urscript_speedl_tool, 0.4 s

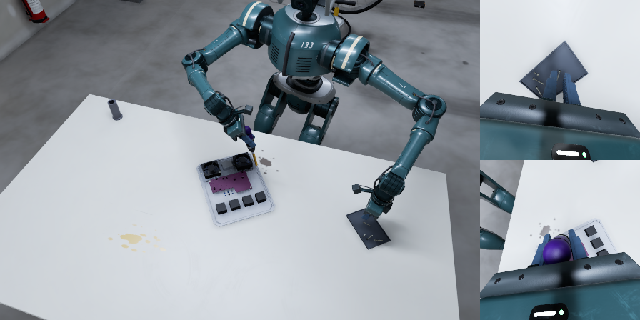R 44 927 827, 60 80 -6, 5 -12 -99, 32. L 460 1071 598, -6 100 5, 53 -1 85, 13. Base. Camera 1136, 0 78 62, 100 0 0

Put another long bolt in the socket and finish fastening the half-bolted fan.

speedl(in_tool([-0.094, -0.067, -0.038, -0.11, -0.39, 0.57]), a=5) # right
rq_move(255) # right
speedl(in_tool([-0.061, 0.002, 0.082, 0.01, -0.13, 0.03]), a=5) # left
rq_move(203) # left
set_base([0.000, 0.000, 0.000])
